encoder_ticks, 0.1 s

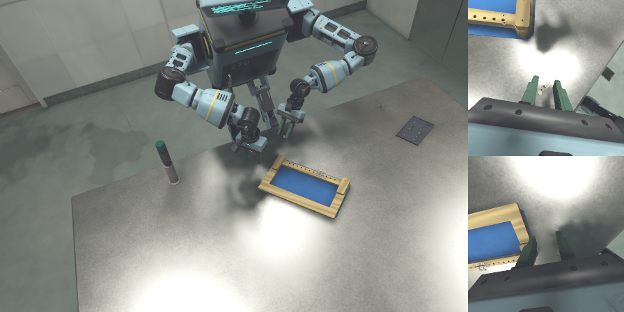R joints 139 29 -123 92 107 -67 105, 554 -172 91, 1 -1 -100, -77 -64 0, 39. L joints 108 35 -102 124 48 -51 41, 431 14 32, 28 -50 -82, -87 -49 0, 30. Torso joints 362. Base. Camera 1464 -437 1197, -65 13 -75, 33 93 -12
3624,2373,651,3091,3262,1291,3247,39,3280,2447,883,3459,2598,1465,2514,30,362,0,0,2048

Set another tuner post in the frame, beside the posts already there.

3624,2374,651,3092,3261,1291,3246,39,3270,2446,880,3454,2589,1469,2514,30,362,0,0,2048
